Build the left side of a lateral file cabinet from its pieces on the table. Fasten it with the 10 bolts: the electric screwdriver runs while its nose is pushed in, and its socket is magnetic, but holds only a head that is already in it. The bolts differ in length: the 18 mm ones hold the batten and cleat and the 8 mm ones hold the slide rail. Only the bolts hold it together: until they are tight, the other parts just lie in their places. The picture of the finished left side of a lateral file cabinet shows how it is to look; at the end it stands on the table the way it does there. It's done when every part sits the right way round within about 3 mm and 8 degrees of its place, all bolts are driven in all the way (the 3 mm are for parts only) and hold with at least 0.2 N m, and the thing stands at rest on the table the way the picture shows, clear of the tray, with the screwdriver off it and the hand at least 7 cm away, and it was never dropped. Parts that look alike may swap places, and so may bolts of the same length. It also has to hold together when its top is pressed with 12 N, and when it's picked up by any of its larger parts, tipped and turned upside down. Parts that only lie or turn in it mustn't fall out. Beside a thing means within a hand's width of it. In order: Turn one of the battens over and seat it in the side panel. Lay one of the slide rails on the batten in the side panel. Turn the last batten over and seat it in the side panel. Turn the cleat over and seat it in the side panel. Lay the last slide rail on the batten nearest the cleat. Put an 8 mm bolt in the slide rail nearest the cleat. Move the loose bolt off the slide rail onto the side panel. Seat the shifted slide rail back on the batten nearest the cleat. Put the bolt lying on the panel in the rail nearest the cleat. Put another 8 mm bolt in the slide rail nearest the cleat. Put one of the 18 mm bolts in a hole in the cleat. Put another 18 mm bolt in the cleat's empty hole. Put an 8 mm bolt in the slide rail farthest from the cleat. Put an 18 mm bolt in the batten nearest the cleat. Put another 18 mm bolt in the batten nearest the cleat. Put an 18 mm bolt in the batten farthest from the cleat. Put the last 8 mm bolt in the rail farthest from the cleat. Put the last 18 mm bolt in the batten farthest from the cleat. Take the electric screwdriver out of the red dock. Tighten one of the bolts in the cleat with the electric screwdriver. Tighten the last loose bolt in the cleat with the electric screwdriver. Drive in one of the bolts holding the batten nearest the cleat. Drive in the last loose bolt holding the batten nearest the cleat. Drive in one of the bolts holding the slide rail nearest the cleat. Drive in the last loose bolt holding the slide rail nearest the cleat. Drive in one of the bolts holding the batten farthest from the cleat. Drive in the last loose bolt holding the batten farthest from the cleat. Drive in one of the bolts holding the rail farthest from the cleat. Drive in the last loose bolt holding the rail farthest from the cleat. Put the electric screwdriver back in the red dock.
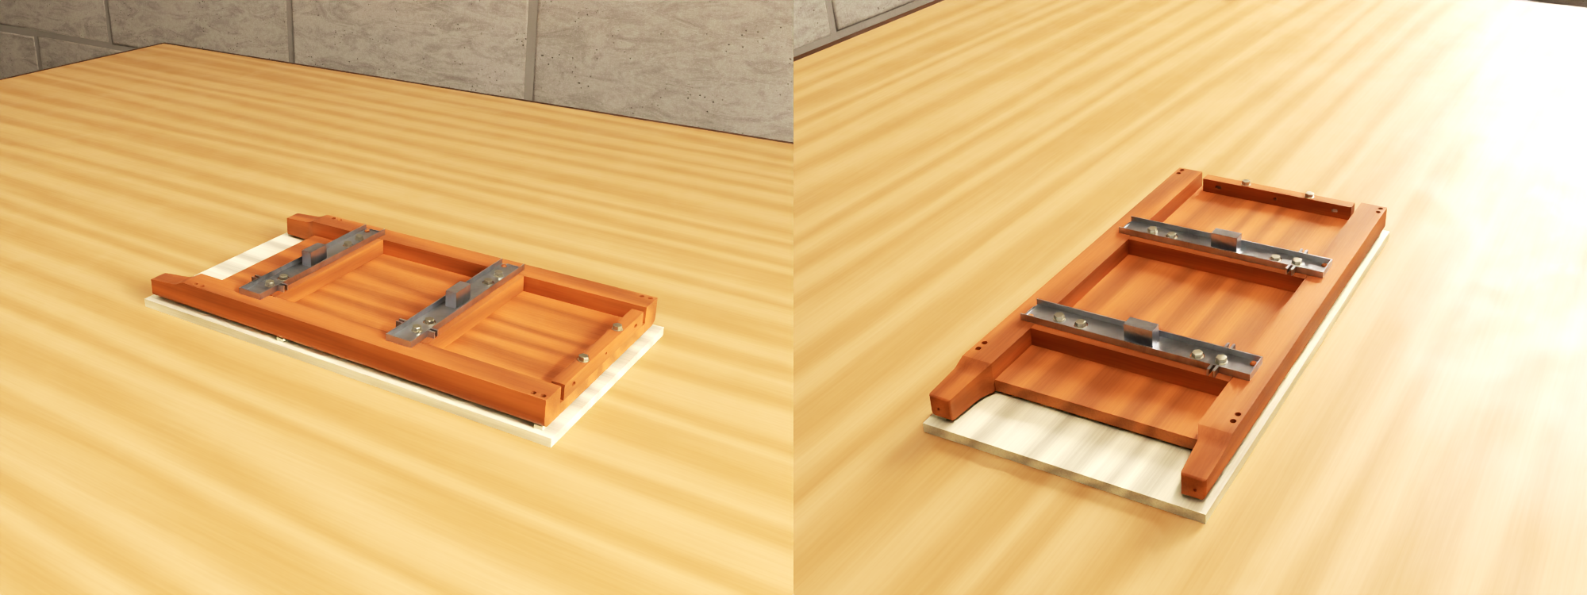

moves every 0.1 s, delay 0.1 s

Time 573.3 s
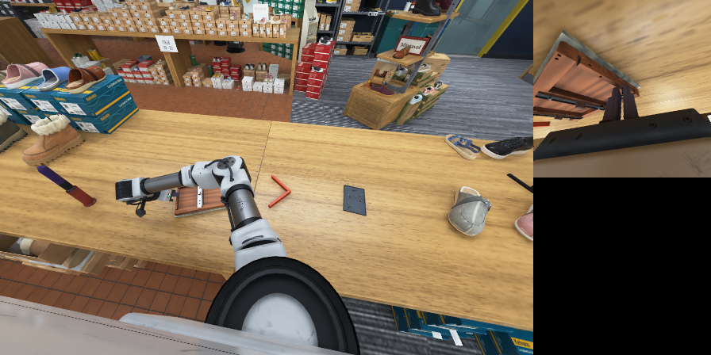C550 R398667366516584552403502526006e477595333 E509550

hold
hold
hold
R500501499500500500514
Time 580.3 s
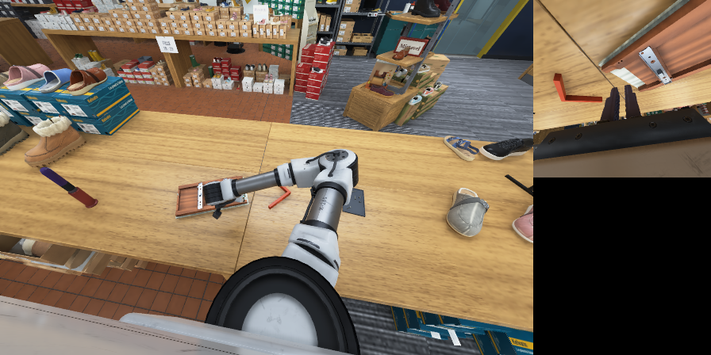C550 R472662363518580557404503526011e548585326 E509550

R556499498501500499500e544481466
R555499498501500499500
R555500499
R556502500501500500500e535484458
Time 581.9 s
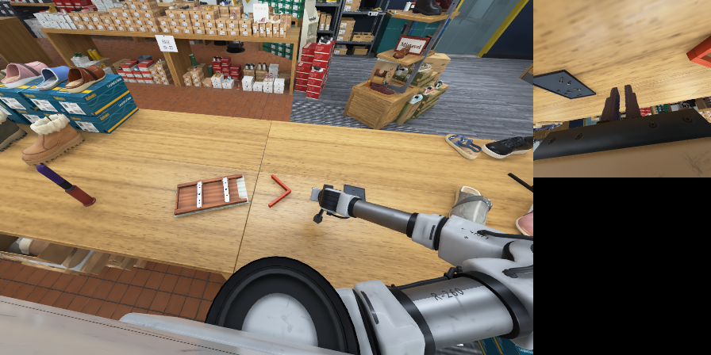C550 R564659360518576562403502526011e593565258 E509550

R555504498
R554502498502500499500e500502481
R552500499e500501486
R547503497
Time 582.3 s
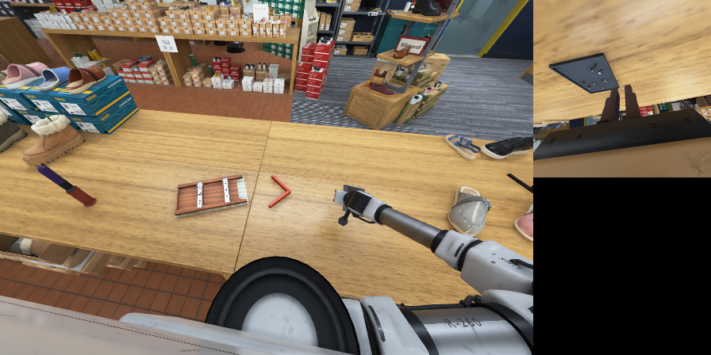C550 R587661359519575564403502526011e593567248 E509550

R536501499501500500500
R524500499
R512500500
hold
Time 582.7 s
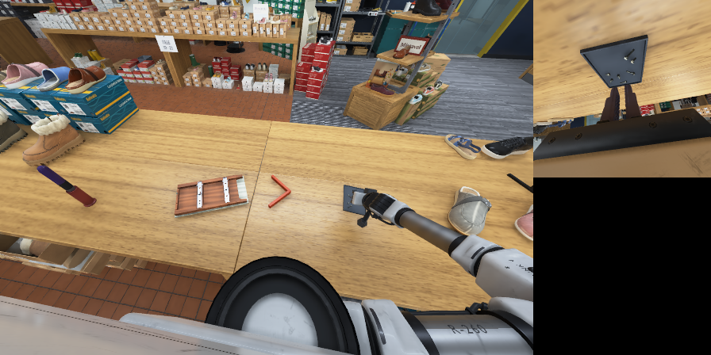C550 R602662358519574564403502526011e593566246 E509550

hold
hold
hold
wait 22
R501503503
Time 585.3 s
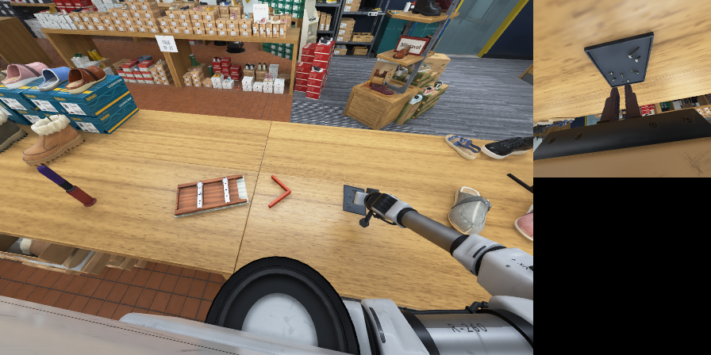C550 R603662359519574564403502526011e593566247 E509550

R502507507
R503514513
R505519518
R504519518e500515520
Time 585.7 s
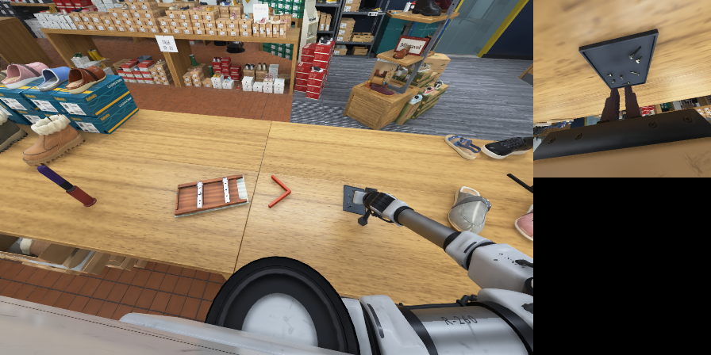C550 R604666362519574564403502526011e594569249 E509550

R503514514
R502509508
R500506503
R500506500
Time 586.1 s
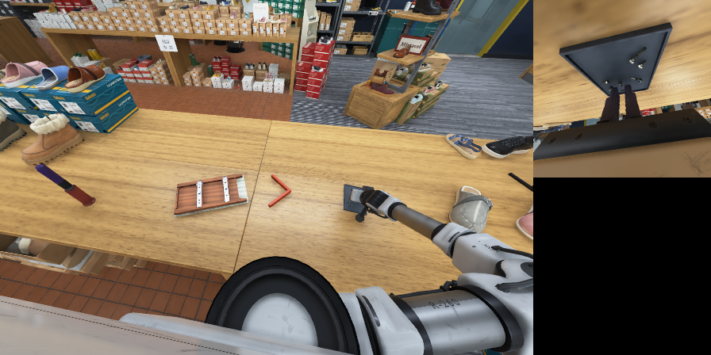C551 R606671366518574565403502524011e596574255 E509550

R500505499
R500504500
hold
hold
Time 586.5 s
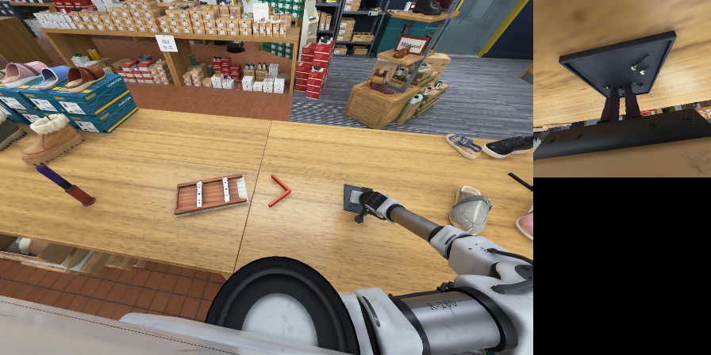C550 R605672367519574564403502526011e594575256 E509550

R500501500
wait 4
R500501500500500500489
hold
hold
hold
